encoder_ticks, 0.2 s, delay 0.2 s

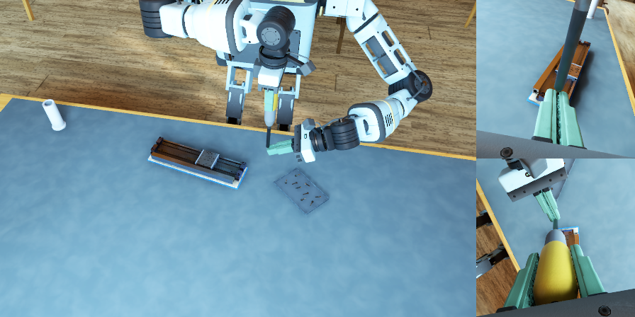R joints 129 -3 -85 75 -77 98 -6, 463 88 324, 0 0 -100, 100 -8 0, 34. L joints 56 47 -44 108 -73 50 -61, 462 100 139, 9 -92 -39, -100 -8 -4, 2. Torso joints 425. Base. Camera 1236 161 1013, -63 -13 -76, -19 98 -1
3518,2013,1082,2897,1172,3162,1976,34,2683,2587,1543,3276,1222,2614,1350,2,425,0,0,2048

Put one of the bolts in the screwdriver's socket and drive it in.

3531,2012,1067,2893,1188,3155,2241,0,2686,2583,1543,3270,1223,2617,1349,0,425,0,0,2048
